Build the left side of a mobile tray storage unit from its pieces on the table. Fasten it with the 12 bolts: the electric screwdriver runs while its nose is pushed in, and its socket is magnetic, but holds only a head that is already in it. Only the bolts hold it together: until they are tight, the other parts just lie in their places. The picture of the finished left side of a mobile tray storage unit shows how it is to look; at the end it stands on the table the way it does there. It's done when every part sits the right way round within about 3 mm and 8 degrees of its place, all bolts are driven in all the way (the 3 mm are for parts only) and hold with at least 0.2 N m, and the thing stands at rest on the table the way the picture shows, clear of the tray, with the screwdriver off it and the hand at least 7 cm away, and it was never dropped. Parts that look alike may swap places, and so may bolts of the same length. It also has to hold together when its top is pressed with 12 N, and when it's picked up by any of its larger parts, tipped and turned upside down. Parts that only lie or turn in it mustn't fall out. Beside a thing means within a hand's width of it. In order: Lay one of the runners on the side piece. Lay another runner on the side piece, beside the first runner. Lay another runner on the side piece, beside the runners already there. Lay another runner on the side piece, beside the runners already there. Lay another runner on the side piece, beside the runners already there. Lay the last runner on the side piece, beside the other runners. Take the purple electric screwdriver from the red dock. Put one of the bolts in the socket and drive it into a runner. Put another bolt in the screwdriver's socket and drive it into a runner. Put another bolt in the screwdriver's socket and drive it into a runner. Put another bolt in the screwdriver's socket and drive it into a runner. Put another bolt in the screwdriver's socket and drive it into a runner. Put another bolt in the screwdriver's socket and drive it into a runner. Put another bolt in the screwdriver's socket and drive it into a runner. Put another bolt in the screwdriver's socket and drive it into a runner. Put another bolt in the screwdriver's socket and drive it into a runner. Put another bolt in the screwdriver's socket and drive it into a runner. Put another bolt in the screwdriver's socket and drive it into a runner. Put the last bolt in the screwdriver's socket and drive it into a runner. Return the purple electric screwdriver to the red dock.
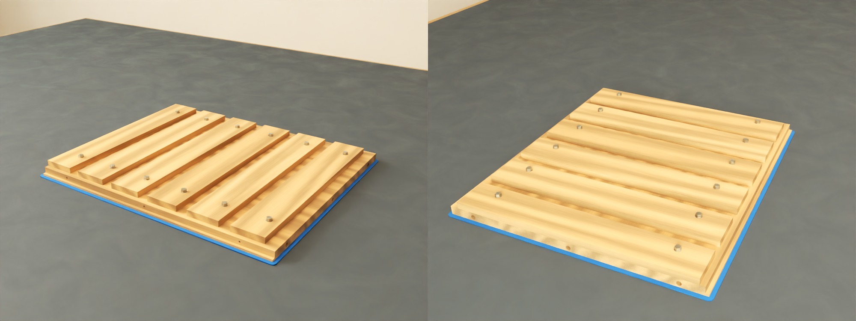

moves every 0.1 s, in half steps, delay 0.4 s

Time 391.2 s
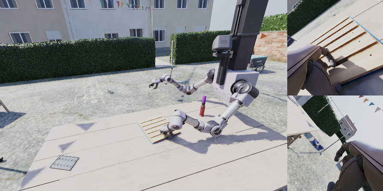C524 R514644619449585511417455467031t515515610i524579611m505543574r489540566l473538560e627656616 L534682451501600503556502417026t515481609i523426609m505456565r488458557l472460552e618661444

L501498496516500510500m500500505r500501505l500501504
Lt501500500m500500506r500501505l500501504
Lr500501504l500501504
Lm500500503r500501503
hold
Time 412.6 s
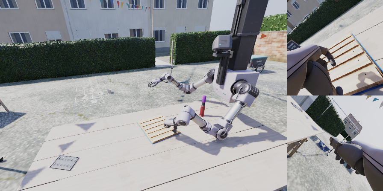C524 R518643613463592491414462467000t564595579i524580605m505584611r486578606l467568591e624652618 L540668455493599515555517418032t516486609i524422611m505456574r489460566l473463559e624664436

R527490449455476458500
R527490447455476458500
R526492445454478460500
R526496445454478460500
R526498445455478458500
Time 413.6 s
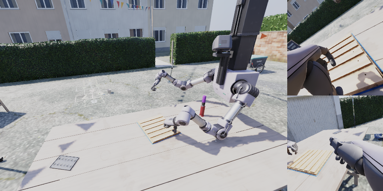C524 R534637582540553426415493448000t564595579i524580605m505584611r486578606l467568591e610641615 L540668455493599515555517418032t516486609i524422611m505456574r489460566l473463559e624664437

R524498450463482466500
R520498460468484470500
R513500472478490480500
R508500483486494488500
hold
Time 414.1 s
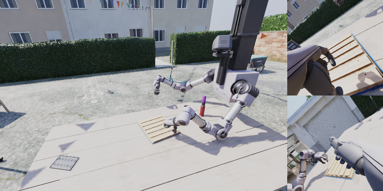C524 R542634568565507424424497435000t564595579i524580605m505584611r486578606l467568591e608644607 L540668455493599515555517418032t516486609i524422611m505456574r489460566l473463559e624664437

R500500498499498498500
hold
R500500500
hold
B498501500
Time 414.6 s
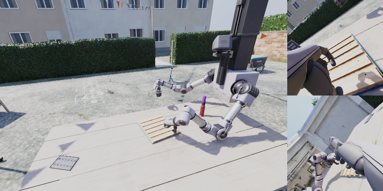C524 R543634565569495427427497431000t564595579i524580605m505584611r486578606l467568591e608647604 L540668455493599515555517418032t516486609i524422611m505456574r489460566l473463559e624664437

B491505498
B481511496
B470517494
B460522493
B453527491
B447530490
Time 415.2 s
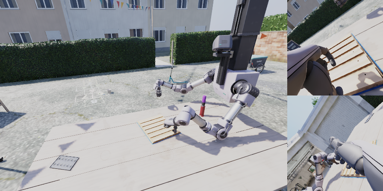C524 R545634565568495427427497432000t564595579i524580605m505584611r486578606l467568591e612646603 L542668455492599515555517418032t516486609i524422611m505456574r489460566l473463559e627664435

B442533489
B441533489
B440534488
B442533489
B445531490
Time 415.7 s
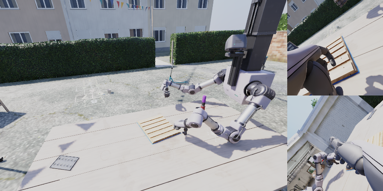C524 R574634555566495425425497434000t564595579i524580605m505584611r486578606l467568591e640647592 L567668445493599515552517416032t516486609i524422611m505456574r489460566l473463559e650664424

B450528491
B459523492
L495498503502500500500 B467519493
B477513495
B486508498
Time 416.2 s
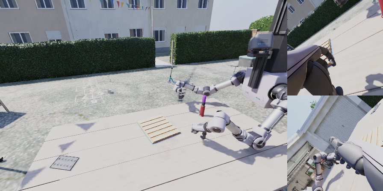C524 R606634542563495422422497437000t564595579i524580605m505584611r486578606l467568591e673647577 L594669433494599516549516414032t516486609i524422611m505456574r489460566l473463559e676664409

L498500501
hold
hold
hold
hold
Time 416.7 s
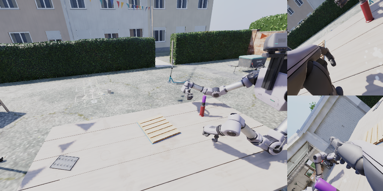C524 R617634538562495422421497438000t564595579i524580605m505584611r486578606l467568591e685647571 L604668429494598516548517414032t516486609i524422611m505456574r489460566l473463559e686664402

hold
hold
hold
hold
hold
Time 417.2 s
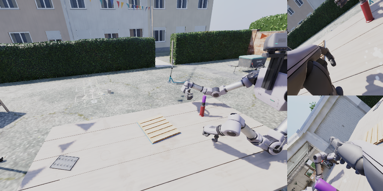C524 R616634538562495422421497438000t564595579i524580605m505584611r486578606l467568591e684647572 L604668429494598516548517414032t516486609i524422611m505456574r489460566l473463559e686664403

hold
hold
hold
hold
hold
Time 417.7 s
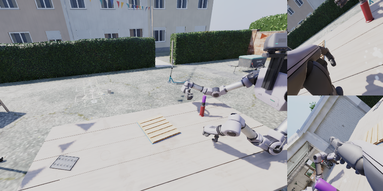C524 R616634538562495422421497438000t564595579i524580605m505584611r486578606l467568591e684647572 L604668429494598516548517414032t516486609i524422611m505456574r489460566l473463559e686664403

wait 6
R501500496
R507500489
R516500477
R527500463498502500500
R536502453
R546504447
R550502448498500500500
R550502455
R549500460
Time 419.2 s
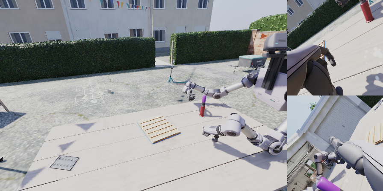C524 R621634531561494421421497439000t564595579i524580605m505584611r486578606l467568591e690653571 L604668429494598517548517414032t516486609i524422611m505456574r489460566l473463559e686664403

R544500463
R543500467
R539500477
R534498488
R525498500
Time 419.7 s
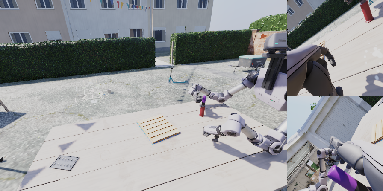C524 R634634519561494421421496439000t564595579i524580605m505584611r486578606l467568591e702663569 L604668429494598517548517414032t516486609i524422611m505456574r489460566l473463559e686664402

R517500506
R510500509
R506500508
R503500505
hold
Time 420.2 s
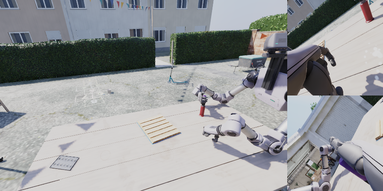C524 R641634516561494421421496439000t564595579i524580605m505584611r486578606l467569591e709666571 L604668429494598517548517414032t516486609i524422611m505456574r489460566l473463559e686664403

Ri500498499m500498499r500498499
Ri499489494m500488494r501488494
Ri499486492m500484491r501485491
R500500498i499483487m500481485r501482486
R501500496i499490491m500488490r501489490
R499500494502502500500i500492490m500490489r501491490
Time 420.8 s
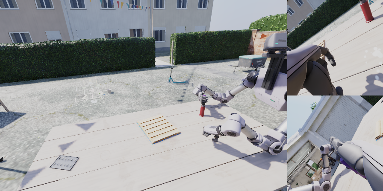C524 R642634517561494421421496439000t564595579i524573601m505577607r487571602l467569591e710666572 L604668429494598516548517414032t516486609i524422611m505456574r489460566l473463559e686664403

R500502492i500501501m500493489r500493489
R500502490502500500500m500494489r500497496
R500500490m500493488r500502503
R500500492502500499500i500499499m500498498r500500499l501495496
Rt499501500m500500499r500499499
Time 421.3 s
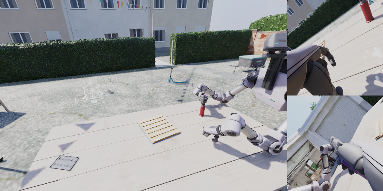C524 R642634515561495421421496439000t564595579i523560590m505557588r488553585l467569591e710666572 L604668429494598516548517414032t516486609i524422611m505456574r489460566l473463559e686664403

R500500500500500500500t498502500i500498497m500499498l501495497
Rt496502500i500497497m500499497r500498497l501496498
Rt495502499i500497496m500499497l501496498
Rt496502499i500497496m500499496r500498496l501496497
R502498499t496502499i500497496r500498497l501496497
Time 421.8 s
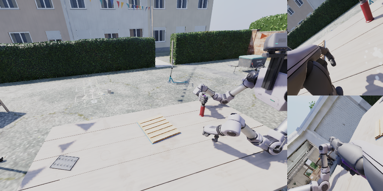C524 R642634514561496421421497439000t563596579i523560590m505553583r488553585l468563587e709667570 L604668429494598516548517414032t516486609i524422611m505456574r489460566l473463559e686664403

R500494498t496502499i500498497m500499496
R500484498i500498497m500499496r500499497
R500476498502500500500i500498497m500499496r500499497l500498499
R501466496t499500500i500498497m500499496r500499497
R499458494t499500500i500498497m500499496r500499497
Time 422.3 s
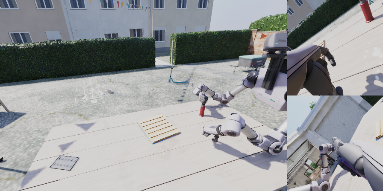C524 R642634514561496421421497439000t556600578i522556584m505551581r488550581l469558583e709667570 L604668429494598516548517414032t516486609i524422611m505456574r489460566l473463559e686664403

R500452492502500500500i500498497m500499496r500499497l500499499
R499446494i500498497m500499496r500499497l500499499
R499436494504500501500i500498497m500499496r500499497
R498426491i500499497m500499496r500499497l500499499
R495422488i500499497m500499496r500499497l500499499
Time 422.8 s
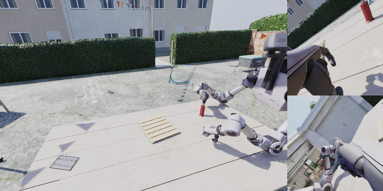C524 R642625513561497421421498439000t554600578i522553581m505549579r488548579l469557582e706665571 L604668429494598516548517414032t516486609i524422611m505456574r489460566l473463559e686664403

R494418490502500500500i500499497m500499496r500499497
R496422493m500499496r500499497l500499499
R499432496501500502500i500499496m500500495r500499497
R501450496501500502500m500500495r500499497l500499499
R501466496i500499496m500500495r500499497l500499499
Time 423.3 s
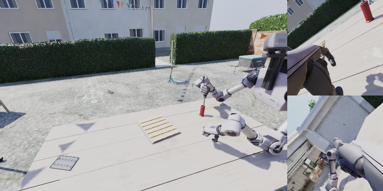C524 R641606510561498421421499439000t554600578i522551580m505546578r488546578l470556581e697658571 L604668429494598516548517414032t516486609i524422611m505456574r489460566l473463559e686664403

R500482498i500499496m500500495r500499497
R500492500m500500495r500499496l500499499
Ri500499496m500500495
Ri500499496m500500495l500499499
Rr500499496l500499499
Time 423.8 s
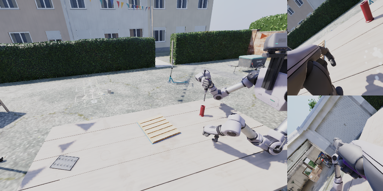C524 R641595509561500421421499439000t554600578i522549578m505545576r489543576l470555580e691653571 L604668429494598516548517414032t516486609i524422611m505456574r489460566l473463559e686664403

Ri500499496m500500495
R500500500502500500500l500499499
Ri500499496m500500495r500500496
Ri500499496m500501495r500500496l500499499
Ri500500495m500501494
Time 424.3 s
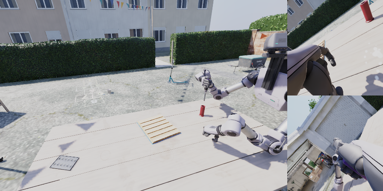C524 R641595509561499421421499439000t554600578i522546577m505542575r489541574l470554579e691653571 L604668429494598516548517414032t516486609i524422611m505456574r489460566l473463559e686664403

Ri500500495r500500496l500499499
Ri500500495m500501494r500500496
Rl500499499
Ri500500495m500501494r500500496
Rl500499499
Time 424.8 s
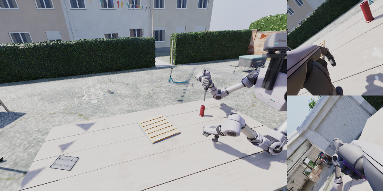C524 R641595509561500421421499439000t554600578i522545576m505541574r489540573l470553579e691653571 L604668429494598516548517414032t516486609i524422611m505456574r489460566l473463559e686664403

Ri500500495m500501494r500500496
Rr500500496l500499499
Ri500500495
Rm500501494r500500496l500499499
hold
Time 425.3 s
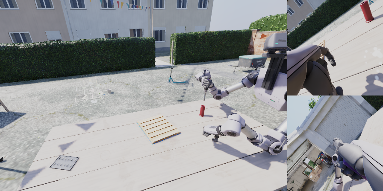C524 R641595509561500421421499439000t554600578i522544576m505540573r489539572l470552578e691653571 L604668429494598516548517414032t516486609i524422611m505456574r489460566l473463559e686664403

Ri500500495r500500496l500499499
Rm500502494r500500495
Rl500499499
Ri500501495m500502494
Rm500502494r500501495l500499499
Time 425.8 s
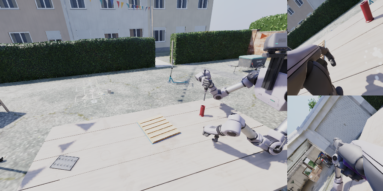C524 R641595509561500421421499439000t554600578i521542575m505538572r489537571l471551577e691653571 L604668429494598516548517414032t516486609i524422611m505456574r489460566l473463559e686664403

Ri500501495
Rm500502494
Ri500501495r500501495l500499499
Rm500502494
Ri500501494
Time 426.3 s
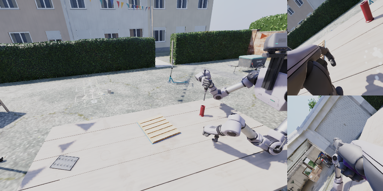C524 R641595509561500421421499439000t554600578i521542574m505537571r489536570l471550577e691653571 L604668429494598516548517414032t516486609i524422611m505456574r489460566l473463559e686664403

Rm500502493r500501495l500499499
Rt502499500
Rt505498501i500501494
Rt507497501r500501495l500499498
hold
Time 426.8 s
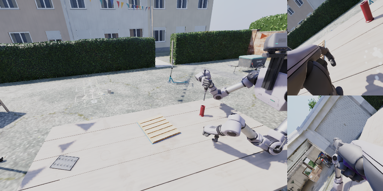C524 R641595509561500421421499439000t554600578i521541574m505537570r489536569l471549576e691653571 L604668429494598516548517414032t516486609i524422611m505456574r489460566l473463559e686664403

Ri500501494m500503493
Rr500501495
hold
Rm500503493
Rr500501495
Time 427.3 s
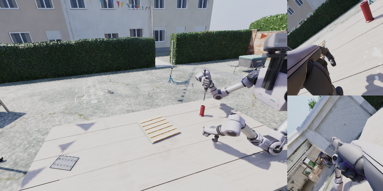C524 R641595509561500421421499439000t561597579i521540573m505536569r489535568l471548575e691653571 L604668429494598516548517414032t516486609i524422611m505456574r489460566l473463559e686664403

Ri500501494l500499498
Rm500503493
hold
Rt503499501r500501495 Lt500499499i500501499
R497498505502502500500 L498500491500498500500t500495499i500504499
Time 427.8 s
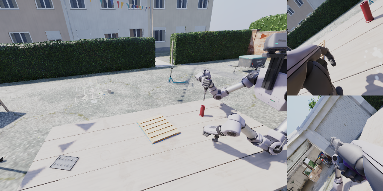C524 R641595509561500421421499439000t561597579i521539572m505535568r489534567l471547575e691653571 L604668429494598516548517414032t516486609i524422611m505456574r489460566l473463559e686664403

R495500513502506500500i500502494m500503493 L495502480498494500500t500492499i499507499
R489502526500510500500l500499498 L490504458499488498500t500490499i499510499
R487504538500512502500 L487508437497482497500t500489500i499511500
R482504549500514502500 L482508415497476497500t500491500i499511500
R478504556500518500500m500503493r500501495 L477508400495472497500t500494500i500505500
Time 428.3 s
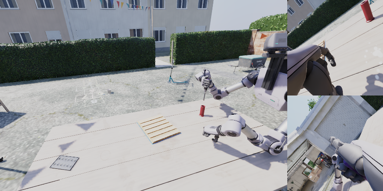C524 R640595511559500419419499441000t565595580i521538572m505535568r489533566l471547575e691653573 L603669426494599516550517415024t516480608i523427610m505456574r489460566l473463559e686664401

R474506564502520500500i500502494 L475506393495470495500t500496500i500504499
R470506571502522500500l500499498 L475506391495470495500t500506499i500503498
R467506576500524500500 L474506389495468497500t500500498i499509496m500500498r500500498l500500498
R467506576500524500500i500502494r500502495 L473508391493468496500t501492496i499513494m500500497r500500497
R469508575500524500500 L475508393493468496500t502486495i499513493m500500497r500500497l500500497
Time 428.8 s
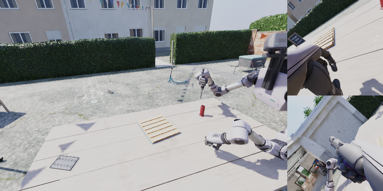C524 R635596525546500411411499454000t565595580i521538571m505534567r489533566l471546574e699648586 L597671402495599511569512428007t516469608i522438610m505456574r489460566l473463559e687659387

R469506575502524500500 L473508392493470496500t500503502i501492504m500501500r500500499l500500499
R470504571502522500500 L472506396493470496500t499504503i501488506m500500503r500500503l500500502
R474502566500520500500 L473508401493470496500l500500503
R476504558500518500500 L474506405495470497500i500497501
R480506547502516500500 L477504416495474497500
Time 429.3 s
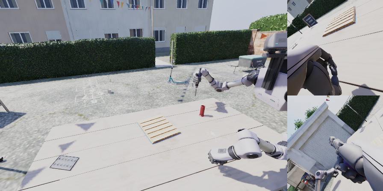C524 R626598545526500403403499474000t565595580i521538571m505534567r489533565l472545574e709640598 L590673374497600505586505450000t516466606i522446607m505457572r489460563l473463557e686651377

R485504535502512500500 L481502436494482499500
R489502526500508500500 L488500458496488499500
R494500515500504500500 L493502480
hold
hold
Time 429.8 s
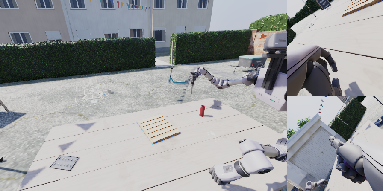C524 R620599557512500401401499488000t565595580i521538571m505534567r489533565l472545574e713636604 L584674352499600501595501470005t516468608i522439610m505456574r489460566l473463559e679642375

R500498500
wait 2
B503500499
B512502497
B524504494
B537507491
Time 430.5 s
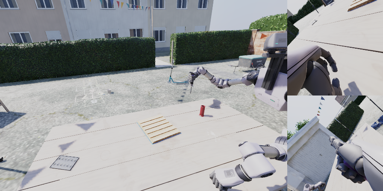C524 R620599559511500401401499489000t565595580i521538571m505534567r489533565l472545574e714635604 L584674351499600501596501471005t516468608i522439610m505456574r489460566l473463559e678641375

Rm500503493 B548509489
B557510486
B562510485
Ri500502494l500499498 B566511484
Rr500502495 L500500502 B567511484
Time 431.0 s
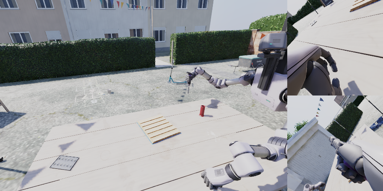C524 R605599560508500400400499492000t565595580i521538571m505534566r489533565l472545574e703635603 L563674353499600501595501468005t516468608i522439609m505456574r489460566l473463559e661641375

B563511485
B557510486
B549508488
Rr500502495 B538506490
B527505493
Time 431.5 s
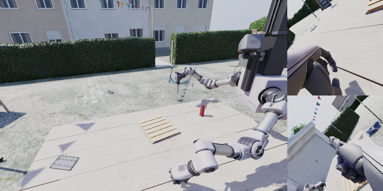C524 R576599565503500400400499497000t565595580i521537570m505533566r489532565l472545573e677635603 L522674361499600501593501463005t516468608i522439609m505456574r489460566l473463559e622641377

B514503496
B507502498
B511503497
B524507495
B537511492
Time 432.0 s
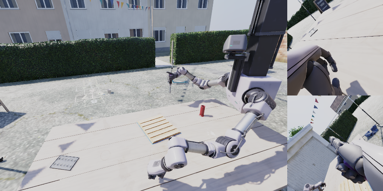C524 R563599568500500400400499500000t565595580i521537570m505533566r489532565l472545573e662635603 L503673366499600501592501461005t516468608i522439609m505456574r489460566l473463559e600641380

Rm500504493 B549514489
B556516487
B562517485
R500498502 B565518485
B564518485
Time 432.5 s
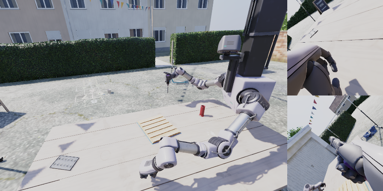C524 R552599569498500400400499502000t565595580i521537570m505533566r489532564l472545573e651635602 L488674368499600501591501459005t516468608i522439609m505456574r489460566l473463559e584641380

B561517486
B556516487
B547513489
B536511491
B525507494
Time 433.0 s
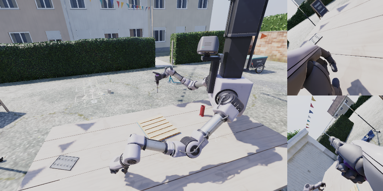C524 R523599573492500400400499508000t565595580i521537570m505533566r489532564l472545573e624635600 L448674376500600501589501454005t516468608i522439609m505456574r489460566l473463559e546641382

B512504497
B507503498
B512505497
B524510494
B537516491
